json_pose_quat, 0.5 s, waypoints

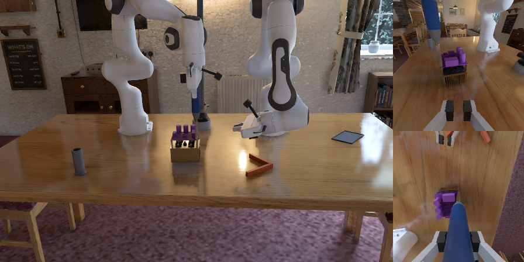R 439 25 294, 0 1 -100, 100 0 0, 32. L 405 186 141, -17 -96 -22, -98 17 0, 13. Camera 1678 177 585, -93 -12 -34, -11 99 -4
{"right": {"position": [0.439, 0.025, 0.294], "rotation": [0.005, -0.706, -0.708, -0.004], "gripper": 0.032}, "left": {"position": [0.405, 0.186, 0.141], "rotation": [0.477, 0.502, -0.599, 0.402], "gripper": 0.013}}

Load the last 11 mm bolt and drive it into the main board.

{"right": {"position": [0.439, 0.025, 0.290], "rotation": [0.000, -0.705, -0.709, -0.001], "gripper": 0.000}, "left": {"rotation": [0.479, 0.506, -0.598, 0.397]}}
